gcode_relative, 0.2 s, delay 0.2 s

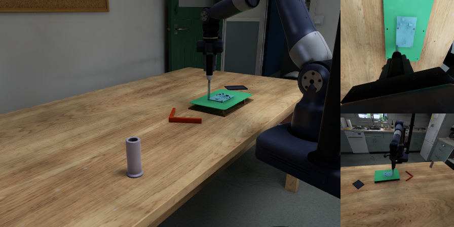R 584 -16 182, 0 -1 -100, -79 -61 1, 28. Base. Camera -385 862 417, 78 -53 -33, -57 -82 -1

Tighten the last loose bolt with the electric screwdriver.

G91 G1 X1.0 Y-1.5 Z0.1 A0.0 B0.0 C0.0 S0.0
